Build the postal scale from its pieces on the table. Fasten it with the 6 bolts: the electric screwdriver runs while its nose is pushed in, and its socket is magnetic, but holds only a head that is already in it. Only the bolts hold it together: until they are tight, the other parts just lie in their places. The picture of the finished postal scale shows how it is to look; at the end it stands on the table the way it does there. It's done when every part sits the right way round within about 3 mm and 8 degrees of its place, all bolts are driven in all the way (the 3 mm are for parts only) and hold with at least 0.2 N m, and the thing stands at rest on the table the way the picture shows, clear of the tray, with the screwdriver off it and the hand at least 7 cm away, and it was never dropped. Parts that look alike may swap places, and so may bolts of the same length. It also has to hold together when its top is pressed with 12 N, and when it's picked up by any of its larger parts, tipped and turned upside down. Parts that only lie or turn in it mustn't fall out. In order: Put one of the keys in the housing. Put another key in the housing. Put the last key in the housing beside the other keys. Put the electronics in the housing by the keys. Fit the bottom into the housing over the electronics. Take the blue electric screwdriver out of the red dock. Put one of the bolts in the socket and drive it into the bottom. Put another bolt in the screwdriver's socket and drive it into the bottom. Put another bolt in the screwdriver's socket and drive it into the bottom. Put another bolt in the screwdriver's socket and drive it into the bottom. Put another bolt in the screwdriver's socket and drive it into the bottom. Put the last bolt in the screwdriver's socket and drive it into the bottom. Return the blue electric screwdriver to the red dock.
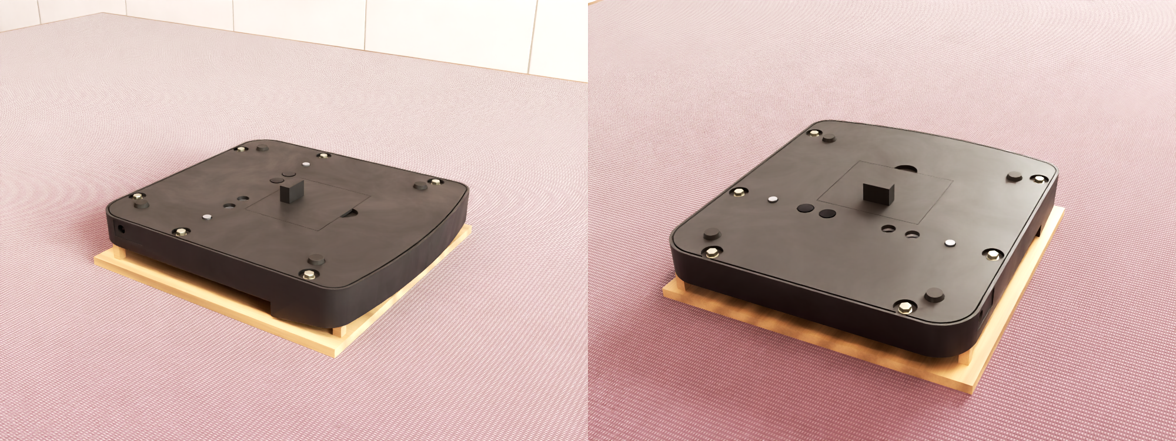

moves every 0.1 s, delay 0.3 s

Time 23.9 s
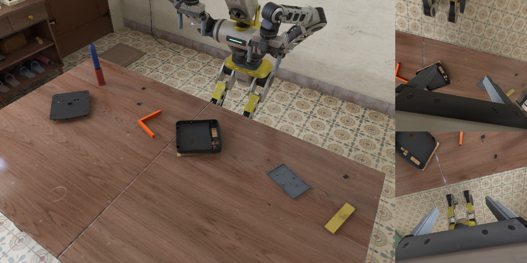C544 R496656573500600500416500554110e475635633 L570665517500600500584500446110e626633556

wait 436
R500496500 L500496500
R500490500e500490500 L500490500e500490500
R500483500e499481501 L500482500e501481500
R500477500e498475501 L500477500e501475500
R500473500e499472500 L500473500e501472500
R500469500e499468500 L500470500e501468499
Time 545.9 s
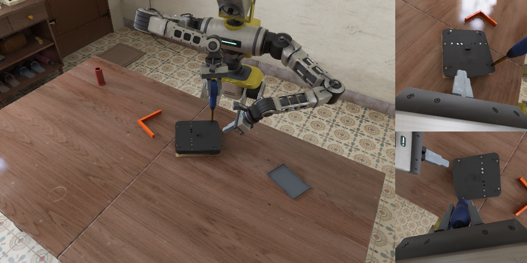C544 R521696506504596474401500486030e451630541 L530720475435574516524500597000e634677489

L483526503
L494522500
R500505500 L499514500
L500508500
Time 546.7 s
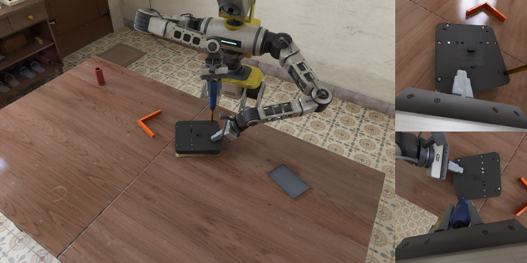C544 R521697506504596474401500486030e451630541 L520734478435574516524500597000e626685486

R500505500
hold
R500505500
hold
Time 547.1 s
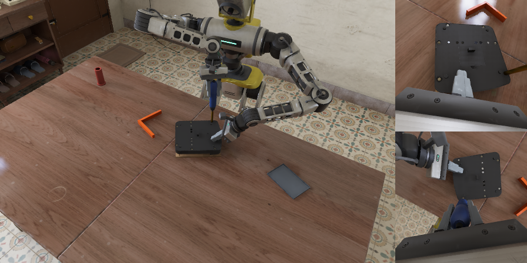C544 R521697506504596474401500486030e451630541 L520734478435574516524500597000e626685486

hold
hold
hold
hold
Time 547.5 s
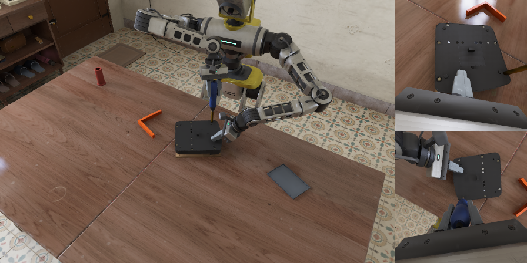C544 R521697506504596474401500486030e451630541 L520734478435574516524500597000e626685486

hold
hold
hold
hold
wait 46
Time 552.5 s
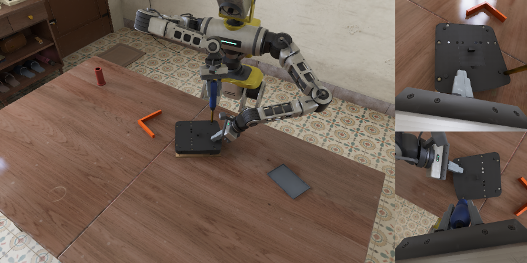C544 R521697506504596474401500486030e451630541 L520734477435574516524500597000e626685486

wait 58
R500503500
R500499500
R499495500
R499493500
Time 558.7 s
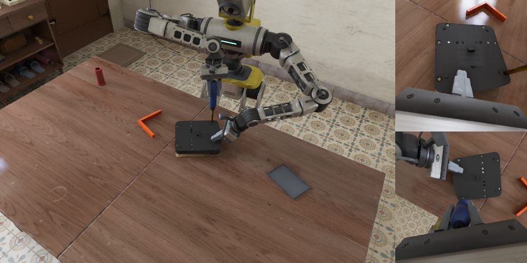C544 R521697506504596474401500486030e451630541 L520734477435574516524500597000e626685486

R500489500
R501486500e502491504
R500485500 L500501500
R497483500500501500500 L500498501
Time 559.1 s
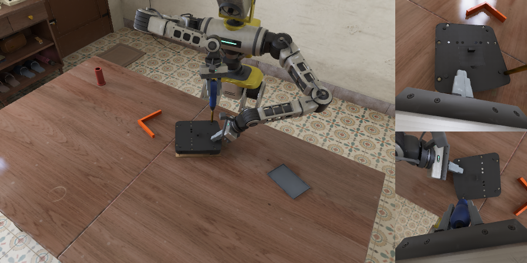C544 R521695507504596474401501486030e451629542 L520734477435574516524500597000e626685486

R485484501501505500500 L500495501
R468487504501509500500 L501495500
R456488505501512499500 L500497499
R451487505502514500500e472501533 L499497500
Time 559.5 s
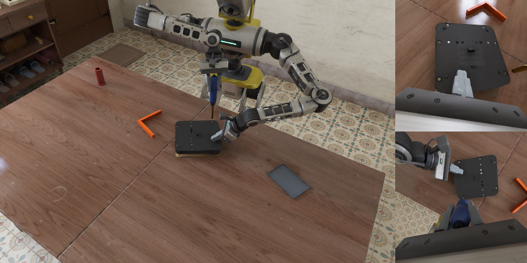C544 R520688507504597474401501488030e449626545 L520734478435574516524500597000e626684486

R451486505502515500500 L500497500
R452487504501515500500 L501496500
R451488505501514500500 L501495500
R449488506501514501500e482505534 L501495500
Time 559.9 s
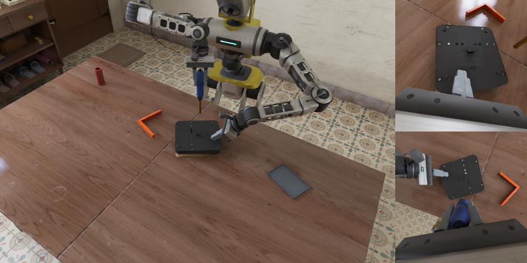C544 R498682509499597477400501510030e437627559 L520732478435574516524500597000e626684486

R450489506501515501500 L501494500
R451491506501515501500 L500493500
R451493506501515500500 L499493500
R450493507500514500500 L499493500
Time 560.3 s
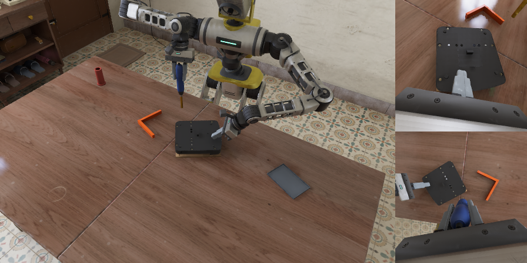C544 R479677511495598478404501528030e428630573 L521730478435574516524500597000e626683486

R450495507500514501500e492509526 L499493500
R450498507500515501500 L500494500
R450501507500515501500 L500495500
R450503506500514501500 L500495500
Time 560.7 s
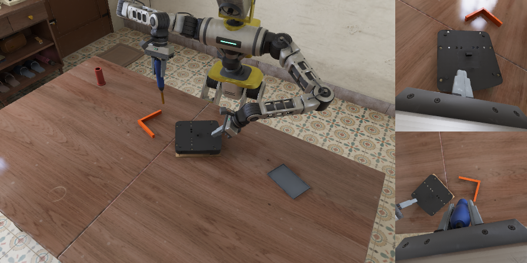C544 R454675514490598481414501551030e424635585 L520726477435574516524500597000e626682485

R450503505500514501500 L500495500
R449503505500515502500e498506512 L501496500
R450504506499515502500 L501498500
R452504506498514502500 L501499500
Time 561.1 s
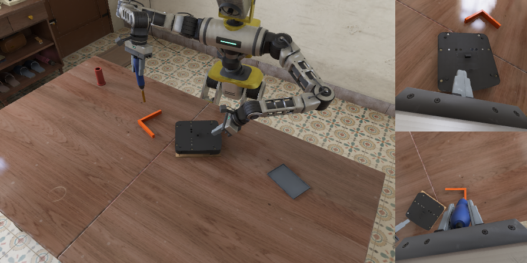C544 R435675516486598484425500567030e421641593 L520724478435574516524500597000e626681485

R453506506498514501500 L500499500
R455507507499514501500
R463506506499511502500 L500500500
R474502503499507502500
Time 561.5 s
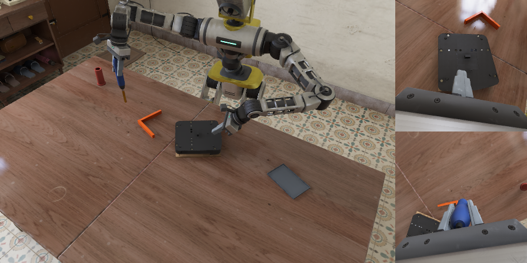C544 R413678519480597486442500581030e421644597 L521723477435574516524500597000e627681485

R485500501499504501500
hold
hold
hold
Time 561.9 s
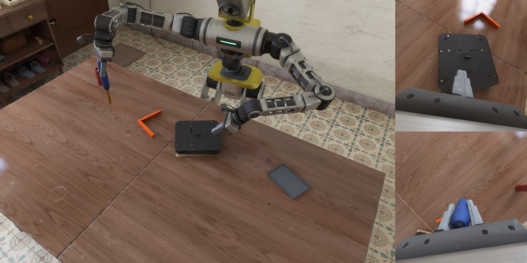C544 R398680521477597488455500589030e420645597 L521723477435574516524500597000e627681485

hold
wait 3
B500500499
R499499504 L498500501e498497498 B498500491
R495499513500502500500 L491500502500502500500 B494500475
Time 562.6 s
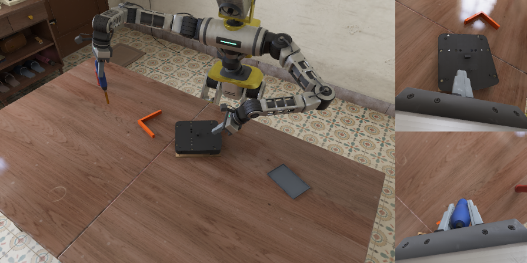C544 R397680521476596488455500589030e420645597 L521723477435574516524500597000e627681485

R490499526500505500500 L482499506500505500500 B489500458
R489499535500507500500 L477499510500507500500 B485501445
R492499534500506500500 L479499510500506500500 B483501438
R496498526500504500500 L485500508500504500500 B483501435
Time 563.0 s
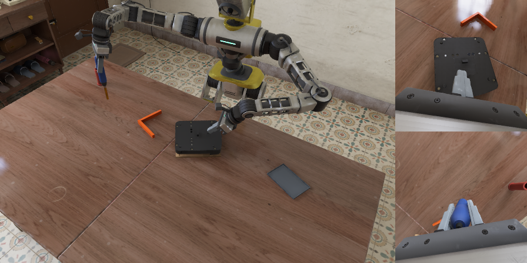C544 R393680540475596491465500594030e423647612 L510724483437574523534500594000e617681481

R498498515500503500500 L491500505500502500500 B484501437
R500499503500501500500 L498500501 B486501445
R501499489500498500500 L507500495500498500500 B490501459
R501499475501496500500e494488485 L514500489500496500500 B494500475
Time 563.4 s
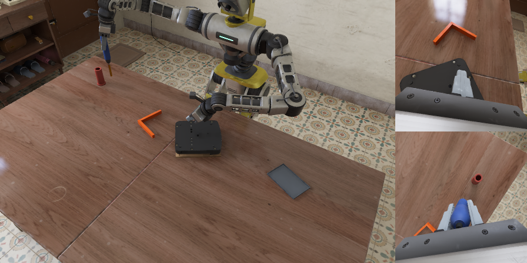C544 R390680593474596498493501600030e437652650 L487723506446574540559500581000e591682476

R500499465501494500500 L518500484500494500500
R500498463500494500500 L518500485500494500500
R501499470500495500500 L515501488500495500500
R501499483500497500500 L510501493500497500500
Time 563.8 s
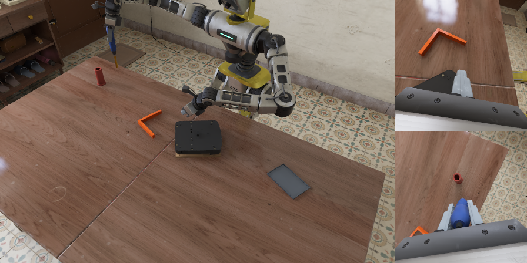C544 R392680597474596498494500600030e442648657 L489723508447575540560500580000e589681475

hold
R500499499 L501499500
hold
hold
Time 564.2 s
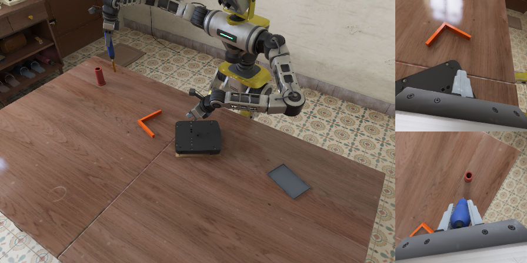C544 R392680587474597497489500599030e440645651 L493724504445575537556500583000e595680475

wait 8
R499498500 L502498496500499499500
R497496501 L505496488501496496500
R495492502 L510493476502493491500
R492489503500501500500 L514491465502489487500
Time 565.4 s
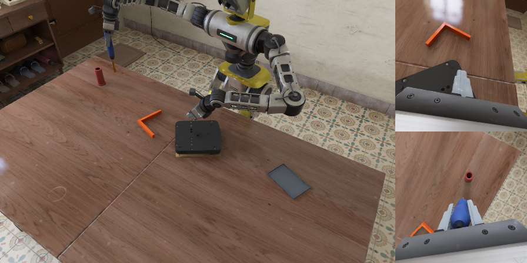C544 R392680587474597497489500599030e440645651 L494723504445575537555499583000e595680475

R489486504500502500500 L517489459501486485500
R487483505 L518488456501484485500
R485482505500502501500 L518488455501484485500
R482483505500502501500 L518491455500483485500
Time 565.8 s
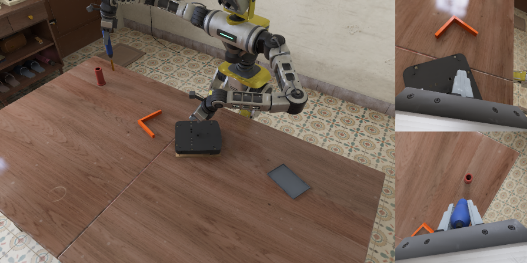C544 R389677589474597497490500599030e439644649 L498720492452582532544490589000e597675474

R480487506500502500500 L518495455499483485500
R480491507500502500500 L518498454498483485500
R480496507500502501500 L518501453498482486500
R480500507500502501500 L519505453498482486500
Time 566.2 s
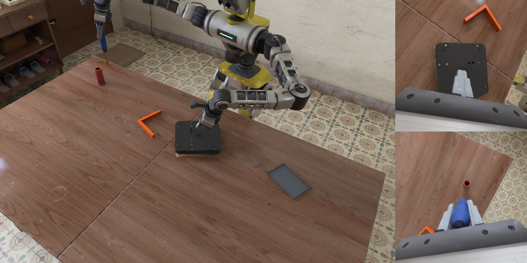C544 R382670591474597498493500600030e439641645 L506715472465591522516482597000e596669473

R481504508500502500500 L520509454497482486500
R481507507500502500500 L519513453496482487500
R482509506 L518516454495482488500
R486509505501501500500 L516516456495483489500
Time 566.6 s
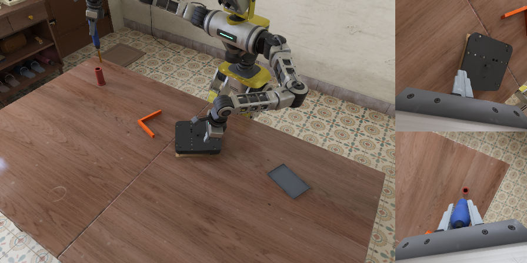C544 R373669594474597499496500600030e438640640 L515716452481597513486484598000e591667472

R490506504 L513513464495485491500
R493504502500501501500 L510509474495490494500
R496502501 L507505485496494497500
L503502494
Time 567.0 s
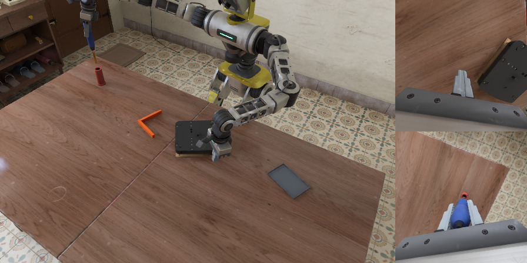C544 R366673597474597500498500600030e437641636 L522723432496600504459495591000e582667473

hold
hold
hold
hold
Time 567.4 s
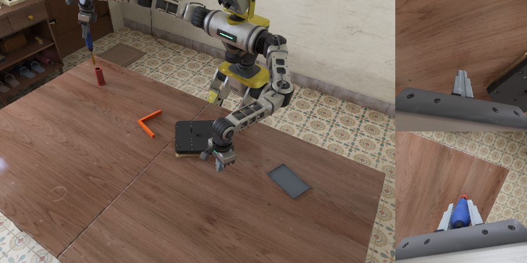C544 R364674597473596500498500600030e436641636 L524725427500600500452500588000e581667473

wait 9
R504504500
R507511500500500499500
R507518501 L500500500
R506524501
R503526500
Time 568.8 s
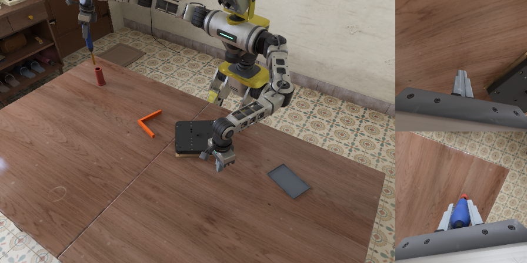C544 R365676597473596500498500600030e436642638 L525725427500600500452500588000e581667473

R502526499
R501525500
R501525501
R500520500
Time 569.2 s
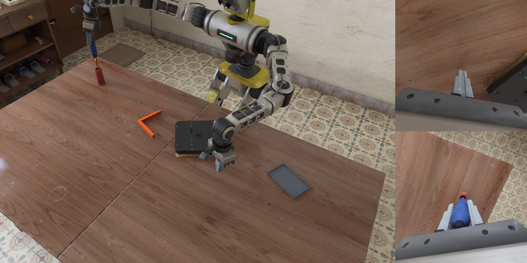C544 R367687597474597500498500600030e436647643 L524725427500600500452500588000e581667473

R500515499e500501501
R501511500
R501508500
R501508501
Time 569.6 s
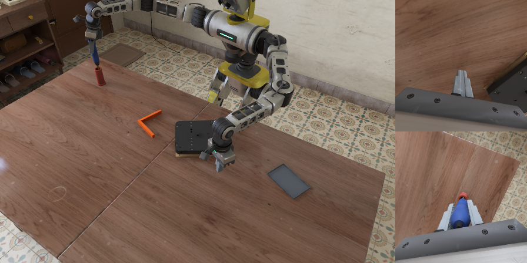C544 R367697597474597500498500600030e436650644 L524725427500600500452500588000e581667473

R500507500
R500507501
R499508501
R499509502
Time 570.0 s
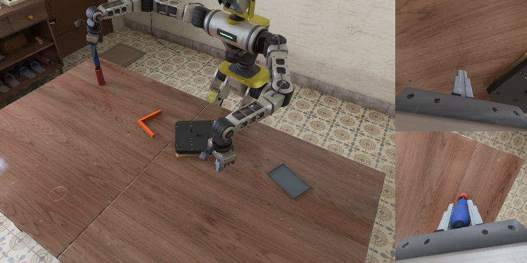C544 R367701597474597500498500600030e436651644 L524725427500600500452500588000e581667473

hold
hold
hold
hold
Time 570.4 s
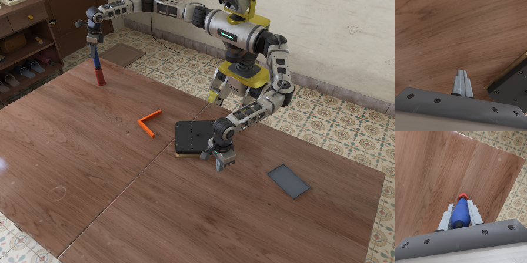C544 R368701597474597499498500600030e436651644 L525725427500600500452500588000e581667473

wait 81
R499508501
R499506501
R499502500
R499499501
R499496501
hold
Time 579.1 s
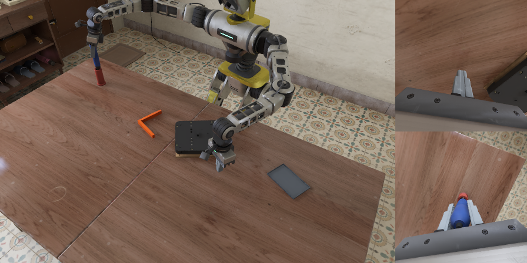C544 R367702597474597500498500600030e436651644 L525725427500600500452500588000e581667473

hold
hold
hold
hold
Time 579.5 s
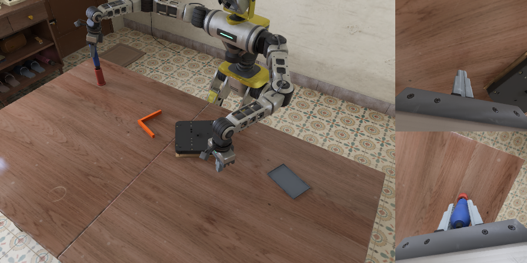C544 R367701597474597500498500600030e436651644 L524725427500600500452500588000e581667473

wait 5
R500499499
R499498499
R499499498
R499499499
hold
hold
hold
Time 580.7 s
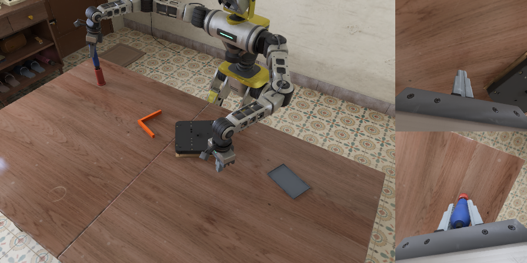C544 R367701597474597500498500600030e436650643 L524725427500600500452500588000e581667473

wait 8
R501499500
R501501500
R501502500
R501503500
R500504501
R500504501
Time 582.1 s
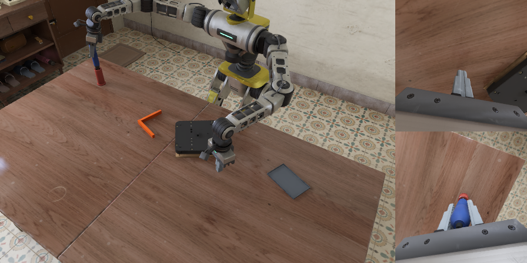C544 R367701597474597500498500600030e436651644 L524725427500600500452500588000e581667473

R500503500
R500502499
R500502500
hold
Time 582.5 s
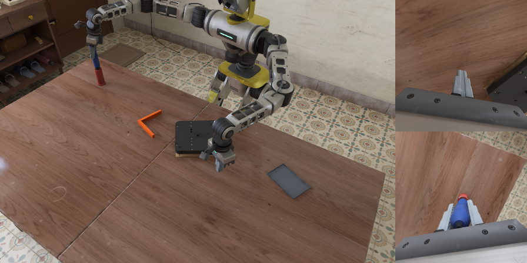C544 R367703597474597500498500600030e436651644 L524725427500600500452500588000e581667473

hold
hold
hold
hold
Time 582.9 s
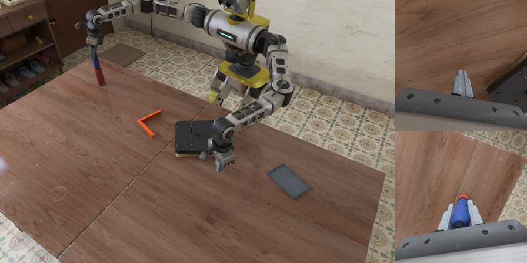C544 R367704597474597500498500600030e436652644 L525725427500600500452500588000e581667473

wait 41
R501501500500500500520
hold
hold
hold
R500496500
R499489500
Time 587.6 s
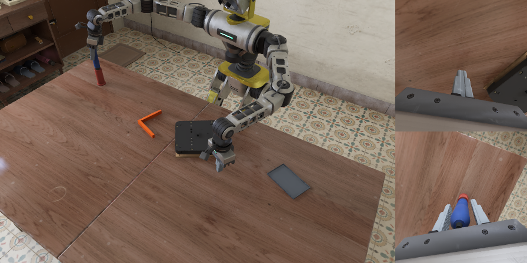C544 R367704597474597500498500600050e436652644 L525725427500600500452500588000e581667473

R499480499
R500473499
R501470500
R501469501
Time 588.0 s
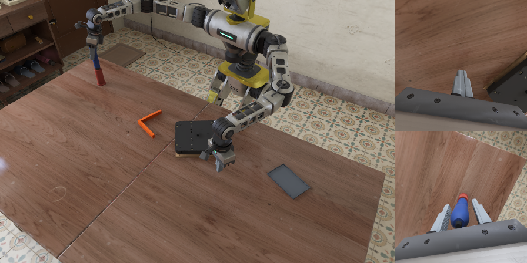C544 R367700597474597500498500600050e436650644 L524725427500600500452500588000e581667473

R500470501
R499470501
R499473500
R500478500
